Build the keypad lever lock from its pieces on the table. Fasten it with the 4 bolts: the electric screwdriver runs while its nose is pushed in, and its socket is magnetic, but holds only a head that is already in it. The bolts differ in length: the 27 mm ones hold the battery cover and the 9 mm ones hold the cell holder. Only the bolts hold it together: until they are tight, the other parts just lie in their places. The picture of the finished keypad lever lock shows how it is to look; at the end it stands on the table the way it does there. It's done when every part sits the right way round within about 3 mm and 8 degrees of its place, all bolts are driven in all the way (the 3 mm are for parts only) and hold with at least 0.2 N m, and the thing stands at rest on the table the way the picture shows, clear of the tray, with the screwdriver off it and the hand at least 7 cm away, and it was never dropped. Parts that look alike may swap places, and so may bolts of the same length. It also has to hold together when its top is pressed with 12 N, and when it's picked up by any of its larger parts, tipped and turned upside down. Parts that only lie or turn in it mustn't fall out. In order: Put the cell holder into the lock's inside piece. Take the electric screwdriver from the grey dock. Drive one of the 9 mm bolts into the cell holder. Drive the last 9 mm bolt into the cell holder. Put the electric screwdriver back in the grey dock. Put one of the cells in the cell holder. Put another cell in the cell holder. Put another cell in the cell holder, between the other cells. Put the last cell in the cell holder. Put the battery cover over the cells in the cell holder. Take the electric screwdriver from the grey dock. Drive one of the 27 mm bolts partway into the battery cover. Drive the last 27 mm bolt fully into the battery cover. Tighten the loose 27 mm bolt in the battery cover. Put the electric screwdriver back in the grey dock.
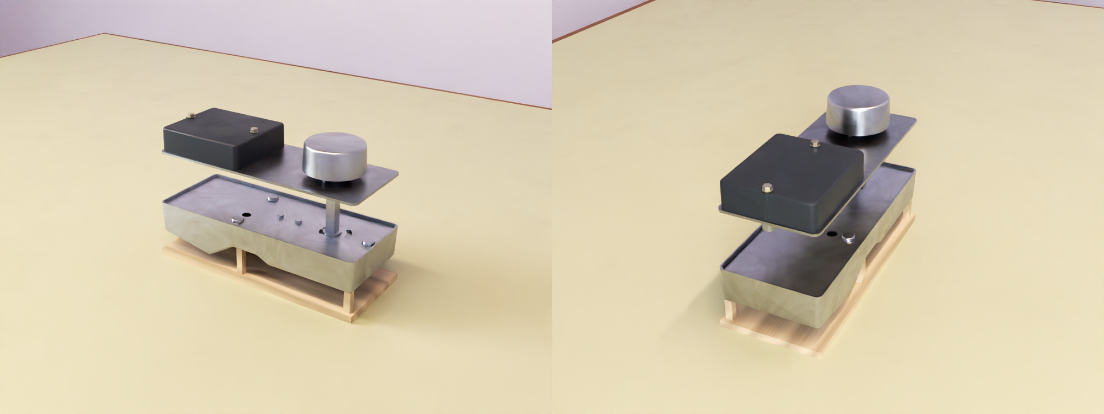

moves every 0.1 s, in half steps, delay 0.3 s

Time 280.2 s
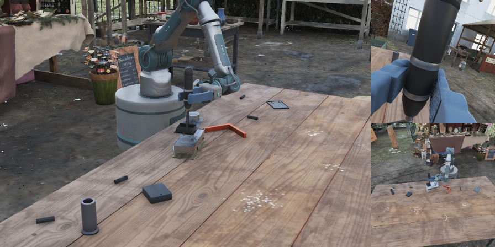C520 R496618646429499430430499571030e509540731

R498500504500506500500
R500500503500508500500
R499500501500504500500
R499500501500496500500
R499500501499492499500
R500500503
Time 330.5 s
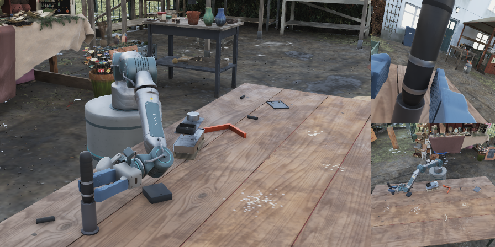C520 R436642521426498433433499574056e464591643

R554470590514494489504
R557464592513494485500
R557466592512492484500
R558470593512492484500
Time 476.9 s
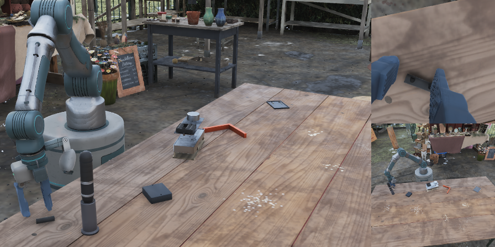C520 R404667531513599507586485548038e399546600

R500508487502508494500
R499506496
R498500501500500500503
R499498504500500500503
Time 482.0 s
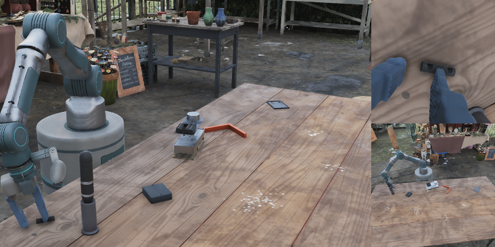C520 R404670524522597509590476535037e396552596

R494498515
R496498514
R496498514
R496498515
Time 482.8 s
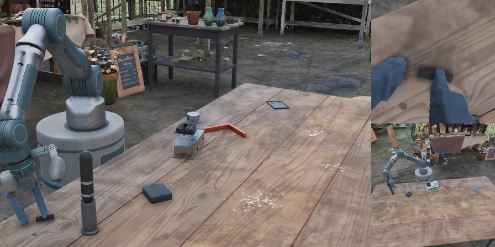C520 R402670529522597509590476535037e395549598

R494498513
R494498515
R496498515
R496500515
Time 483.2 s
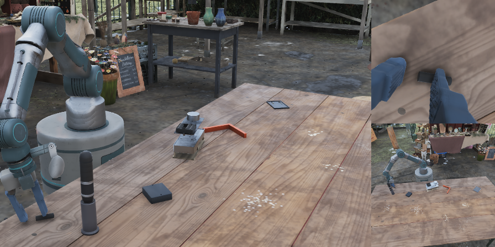C520 R401670531522597509590476536037e394547599

R496500515
R494500515
R494498513
hold
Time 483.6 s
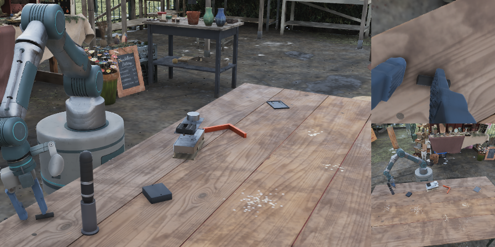C520 R400670534522597509590476536037e394546601

R499498504
hold
hold
hold
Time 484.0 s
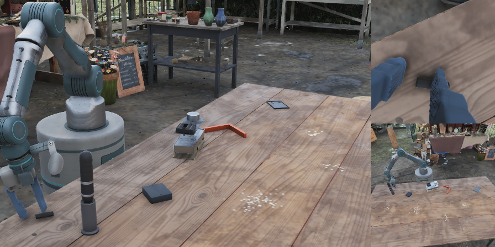C520 R399670535522597509590476536037e394545601

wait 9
R499492502
R501478504
R491472504501504502504
R472478505505510505500
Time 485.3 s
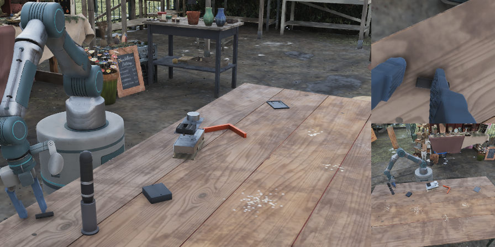C520 R399670535522597509590476535037e394545601

R450490503508516508510
R434496502511520513500
R426498502511522515507
R428500505511522516500
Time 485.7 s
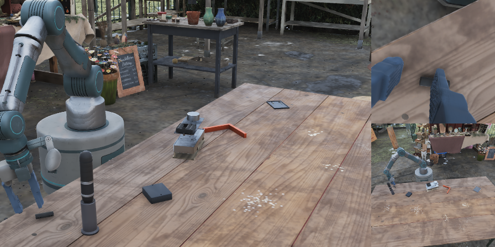C520 R394666536519598510593478529046e392544603

R430500507512522516506
R433498508512522516500
R437498508511520513500
R448498507509516511503
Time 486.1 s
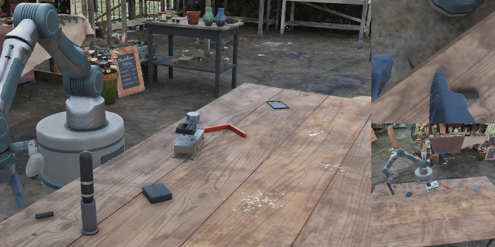C520 R378667536510598517599488511059e388547601

R466500505506508508500
R484500504
hold
hold
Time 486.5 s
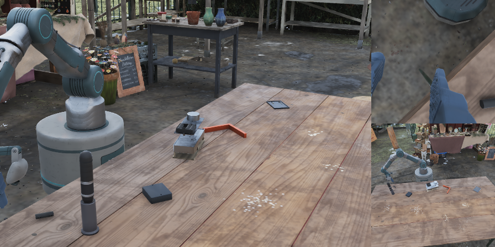C520 R369667537506597522600494501062e384550599

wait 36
R502496502
R518494500496496498500
R538492498492490496500
R564488496488484494500
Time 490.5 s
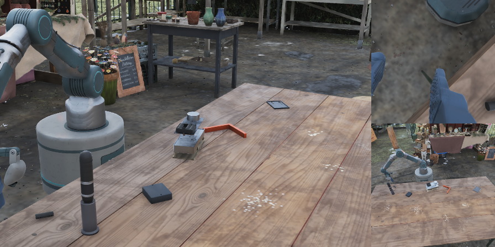C520 R369667537505597522600494501062e384550599

R582486494486478492500
R588488495484478491500
R583492498487480491500
R573496499487482492500
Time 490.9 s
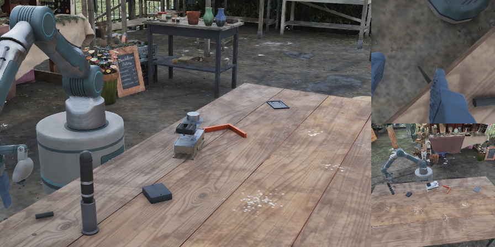C520 R378666536507598517599492509062e389545602

R565498500487482492500
R561502501487482491500
R561502501490484492500
R555502502491486494500
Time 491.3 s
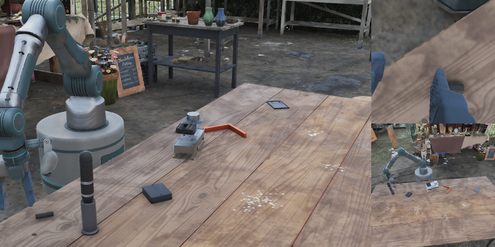C520 R394665535510599508596488525062e396542604

R545500504491490495500
R526500504495494496500
R510498503
hold
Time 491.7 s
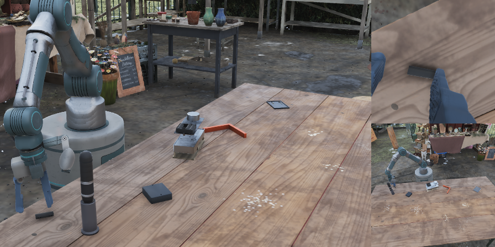C520 R407666535514599502592486537062e400540606

hold
hold
hold
hold
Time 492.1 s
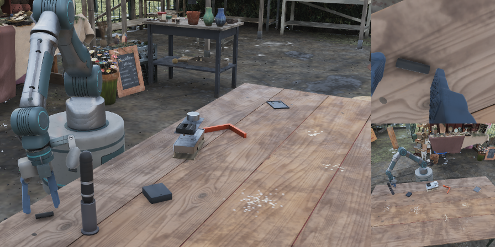C520 R409666535515599502591485538062e401540606

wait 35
R499500502500500500503
R499512504500502500503
R499522504500502500503
R501524503500500500495
R502516501
R502508501
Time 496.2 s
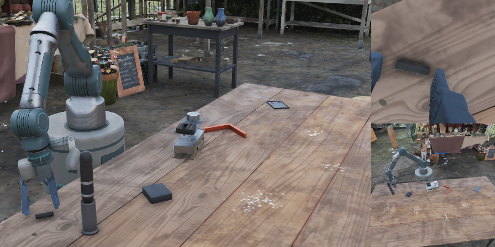C520 R408669536515599502592485537065e401541605

hold
hold
hold
hold
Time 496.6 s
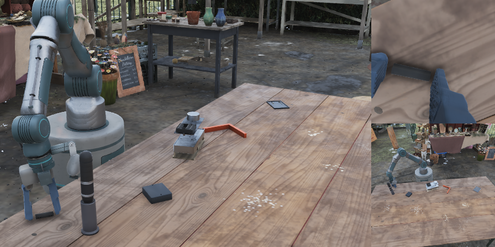C520 R409672535515599502592485537059e401542603

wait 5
R499496502500500500492
R495496503
R491496503
hold
hold
hold
R499498502500500500490
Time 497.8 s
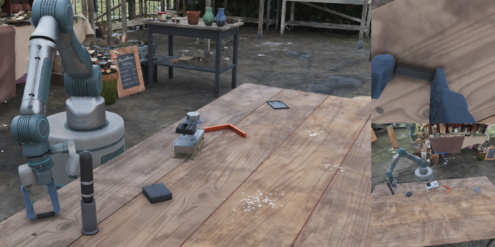C520 R408671535515599502592485537051e400542603

hold
hold
hold
R499498502500500500491
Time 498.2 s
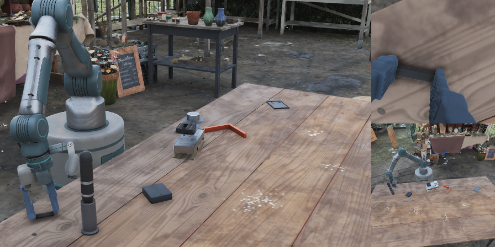C520 R408671535515599502592485537047e400542603

hold
hold
hold
hold
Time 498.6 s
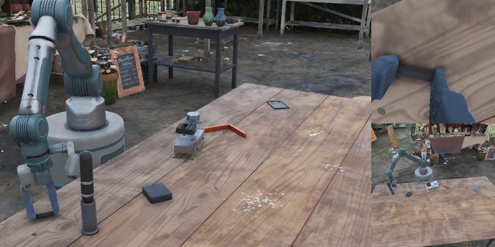C520 R408671535515599502592485537047e400542603

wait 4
R501484503
R501464503
R512450516501500498500
R526452536503498499500
R548464561507494498500
R563472579509490499500
R570476589511490497500
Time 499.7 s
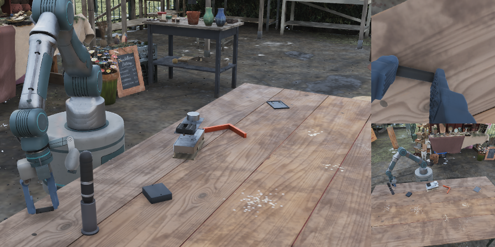C520 R409665537516599503592485537047e401537608

R568474590510490497500
R566472586510488497500
R564470584510486497500
R566470583510486497500
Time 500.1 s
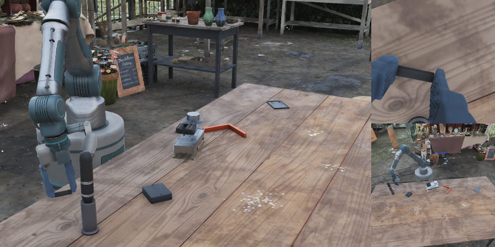C520 R423659555516598510589482542047e408530617

R569472587508484497500
R570476587507482499500
R567478586507482499500
R563478585505482498500
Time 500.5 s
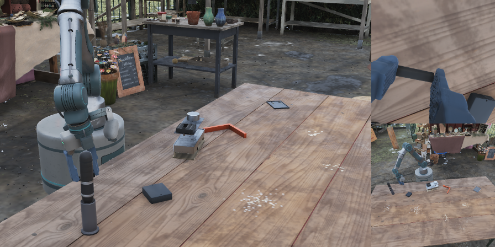C520 R435654569516598516585479549047e413524628

R564476587505480496500
R565472589504478498500
R566472589504478498500
R566472591502476497500
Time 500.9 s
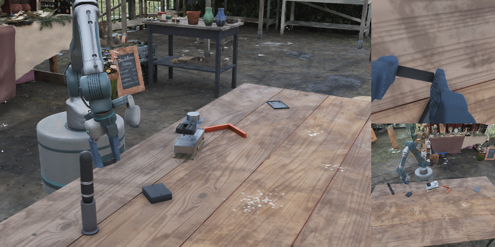C520 R449650586513597521578477559047e418520638

R569474591504474495500
R572474592501474496500
R575474590501474496500
R571474591500474494500
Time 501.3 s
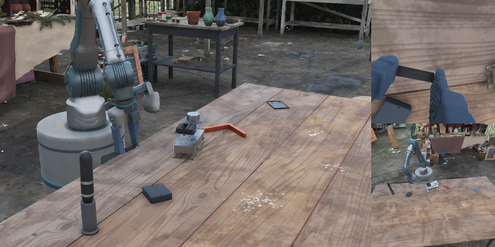C520 R462645604511597524567475570047e420517649

R565476587502472493500
R562476584502472493500
R562472583501472494500
R564470584500472493500
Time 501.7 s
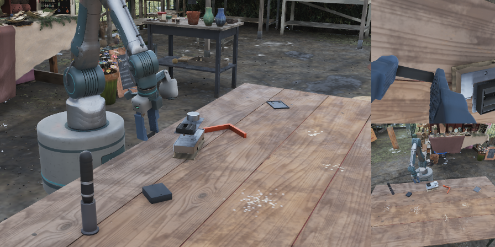C520 R477640622508596525552474581047e422515658

R567472583500474493500
R561486574502476492500
R553502563502480495500
R536522541502488495500
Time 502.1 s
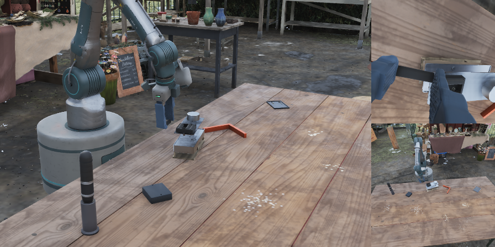C520 R489635638506596526534473590047e424514664

R518534519
R505530502
hold
R498500501
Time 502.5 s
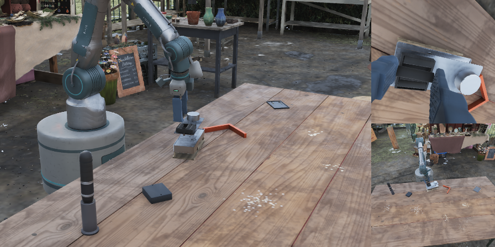C520 R499637649506596527523472593047e429515664

hold
hold
hold
hold
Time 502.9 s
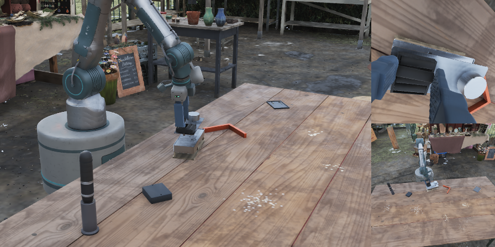C520 R499640649507596528523472593047e430516663

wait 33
R503500501
R507504502503500501500
R510506503
R505508502
R501506502502500499500
hold
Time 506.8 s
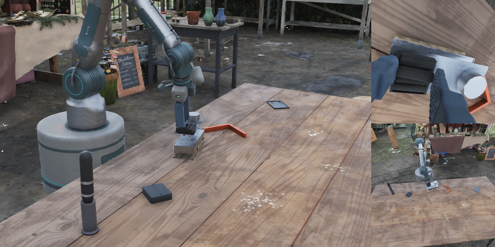C520 R500641649506596529523471593047e433517662

hold
hold
hold
hold
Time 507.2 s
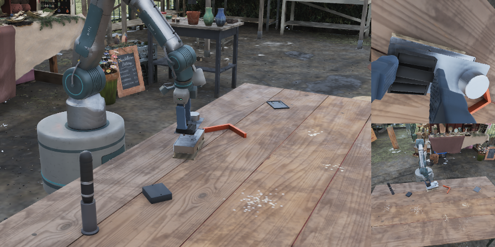C520 R501642650506595530523470593047e433517662

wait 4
R496498500
hold
R496500500497500499500
R498500501496500500500
R498502501492500501500
R498502501490500502500
